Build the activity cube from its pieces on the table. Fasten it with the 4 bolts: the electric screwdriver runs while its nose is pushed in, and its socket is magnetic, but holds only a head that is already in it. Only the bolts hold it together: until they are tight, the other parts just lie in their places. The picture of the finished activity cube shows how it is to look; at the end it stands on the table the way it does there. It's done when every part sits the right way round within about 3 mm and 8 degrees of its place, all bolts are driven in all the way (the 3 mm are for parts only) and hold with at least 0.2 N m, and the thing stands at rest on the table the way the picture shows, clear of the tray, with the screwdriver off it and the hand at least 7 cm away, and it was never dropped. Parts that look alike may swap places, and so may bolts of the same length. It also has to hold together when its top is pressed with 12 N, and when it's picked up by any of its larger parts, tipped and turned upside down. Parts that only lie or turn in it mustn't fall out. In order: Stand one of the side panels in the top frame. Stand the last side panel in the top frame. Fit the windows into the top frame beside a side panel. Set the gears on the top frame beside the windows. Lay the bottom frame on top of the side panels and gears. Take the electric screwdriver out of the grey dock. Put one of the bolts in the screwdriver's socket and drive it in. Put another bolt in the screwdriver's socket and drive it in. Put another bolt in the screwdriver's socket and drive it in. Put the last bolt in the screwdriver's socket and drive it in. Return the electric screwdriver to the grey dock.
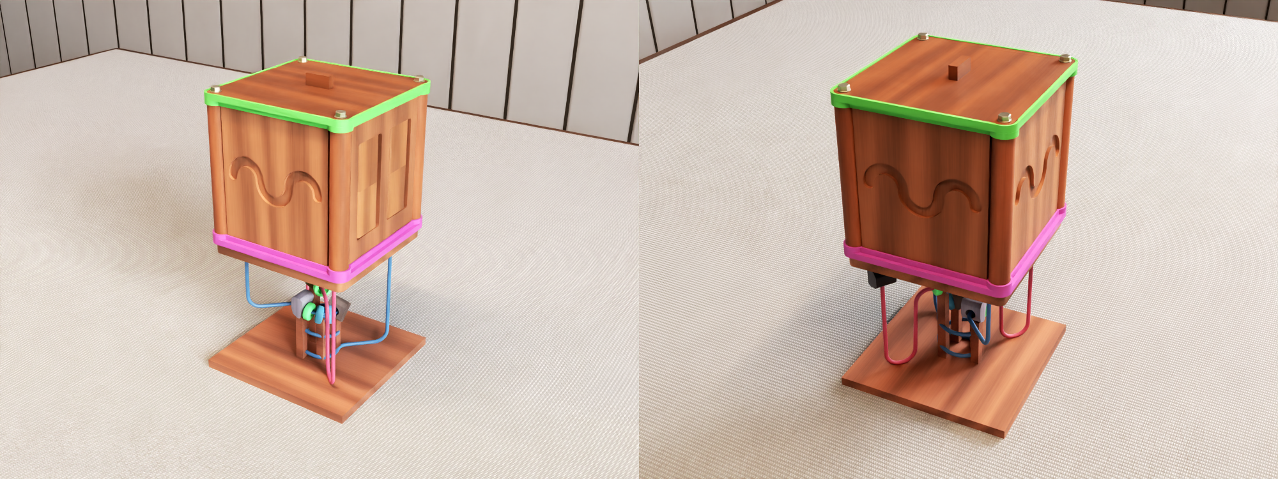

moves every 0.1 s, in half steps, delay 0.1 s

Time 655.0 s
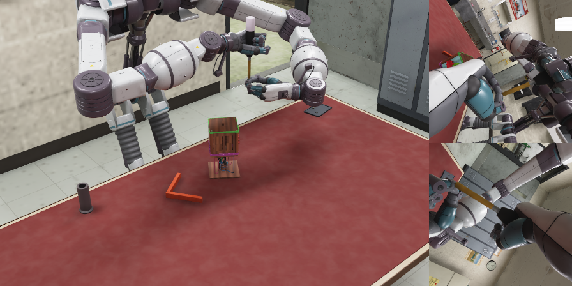C531 R549678732599503490510501600000t547575629i530549583m507548583e405682641 L528716735419489558559492580000t525450633i528434635m509444578e582698834

Rm500508490 Lt501497498
R498498501 Lt500498498i500501500m500500502
R498496501 Li500501500m500501503
R498492501 Li500499500m500501504
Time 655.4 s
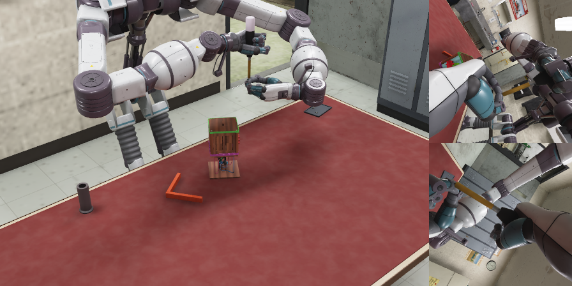C531 R549678732599503490510501600000t547575629i530549583m507548583e405682641 L528716735419489558559492580000t524450633i528434635m509444580e582698834

R500488500 Lt500499499
R500486500 Lm500500503
R500488500 Li500501500
R498490501 Lm500500502
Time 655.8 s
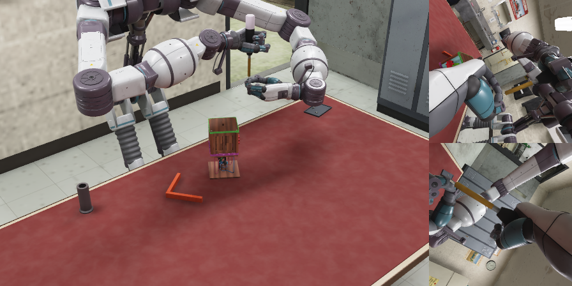C531 R549676732599503490510501600000t547575629i530549583m507548583e405680640 L528716735419489558559492580000t524450632i528433635m509445583e582698834

L500502500m500500502
Li500501499
Rm501508490
Lt500500501
Lm500500501
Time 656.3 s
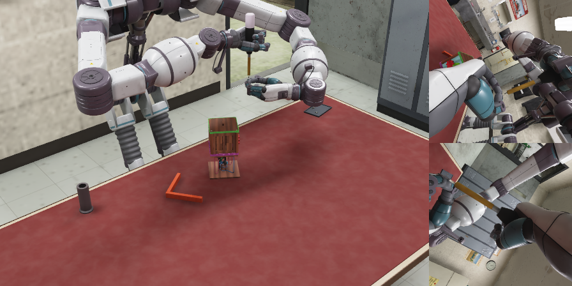C531 R549675732599503490510501600000t547575629i530549583m508548583e405679640 L528716735419489558559492580000t524450632i528434635m509445585e582698834

hold
Rm500508490 Li500501500
hold
hold
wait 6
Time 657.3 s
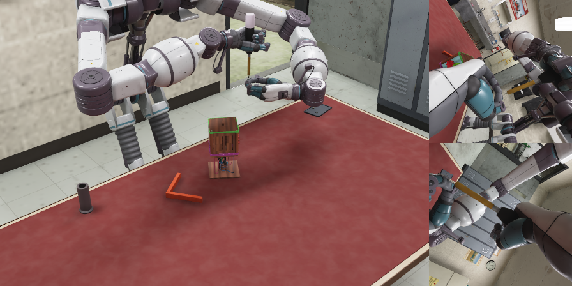C531 R549675732599503490510501600000t547575629i530549583m508548583e405679640 L528716735419489558559492580000t524449632i528434635m509445586e582698834

Rm499508490
hold
hold
hold
Ri501507490
Rm500508490
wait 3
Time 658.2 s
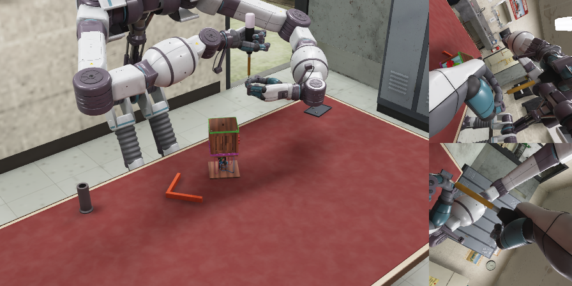C531 R549675732599503490510501600000t547575629i530549583m507548583e405679640 L528716735419489558559492580000t524449632i528434635m509445586e582698834

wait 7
Rm501508490
hold
R501496502 Lt501496498i501505497
R501490502m500508490 L498498501t501490495i502510494m500500499e497508502
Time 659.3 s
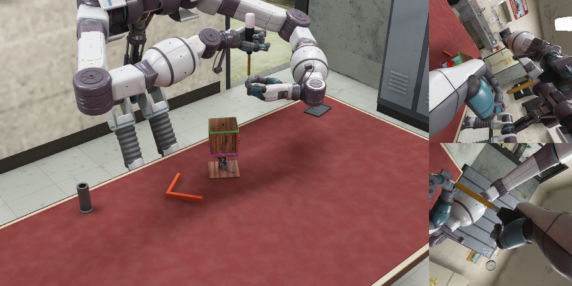C531 R549675732599503490510501600000t547575629i530549583m508548583e405679640 L528716735419489558559492580000t524449632i528434635m509445586e582698834

R500484500 L502500499t502485492i503515491m500500497
R500482500 L507502493i503514491m500500496e494518495
R504472502 L514504482t502485492i503514491m500500496e490526483
R512456506501502502500 L521506468497500500500i503515491m500500496e488536469
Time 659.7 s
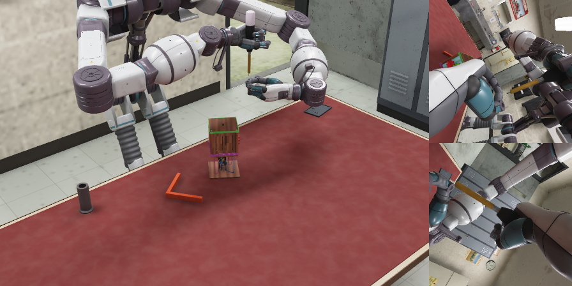C531 R549673732599503490510501600000t547575629i530549583m508548583e406677640 L528716734419490558559492580000t524448632i528436635m509445584e581700834

R521434509501504502500 L528504450492500499500i503514491m500499497
R530420511500506503500 L531508433488500497500t502488493i502513492
R529418496500512503500 L529502420484500494500t502491495i502510495m500499500
R520442473501518502500 L520504414483500493500m500500502
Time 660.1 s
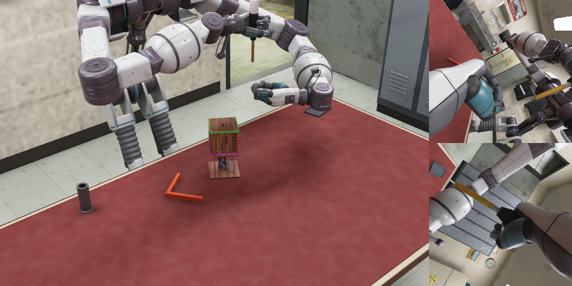C531 R553660734599503488512501599000t547575629i530549583m508548583e413669640 L534717724419493558559496581000t524447632i528436635m509444580e579706824

R502484452503520500500 L510504411481500491500t500492496i500508496m500501502
R481528440502516499500 L499504410479500491500t500494497i500506497m500501503
R466562438500512500500 L486504412476502490500t501494497i501505497m500501503e483502411
R460574440500510500500m499508490 L469506419473502490500t501495497
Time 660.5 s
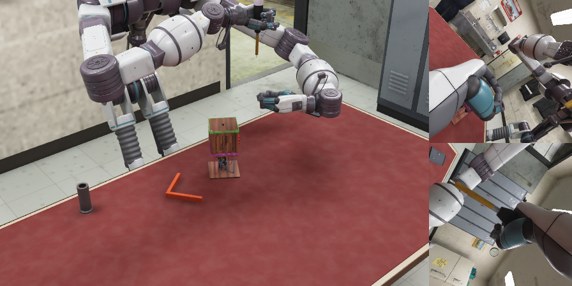C531 R555656725597503476524500597000t547575629i530549583m508548583e411670640 L537719706419506558559504581000t524448633i528436635m509445582e576709805

R460576448500508500500 L454506432470500489500t501494497i501505497m500500502
R461578452501508502500 L438512451470500489500t501493497i501506497e483510463
R460578455501506502500 L426512469471498491500i501506496
R461578456501506502500 L419514487473498490500
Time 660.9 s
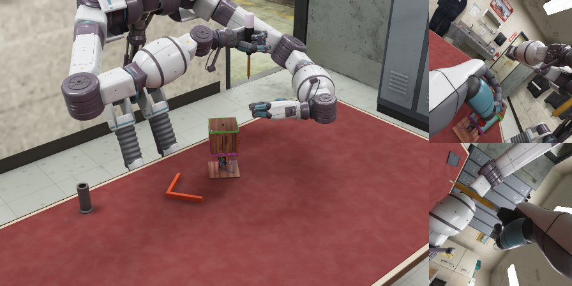C531 R545674712595503469531500595000t547575629i530549583m507548583e391687641 L526722691421525556560518578000t524448633i528436635m509445585e571711790

R461580456m500508490 L415522502476498490500t501495497i501505497e493522517
R462580458500504503500 L416526514478500494500t501494497i501506497
R468574462500504503500 L428530520482500496500i501507496
R473566470501504502500 L445532520488498497500t501493496
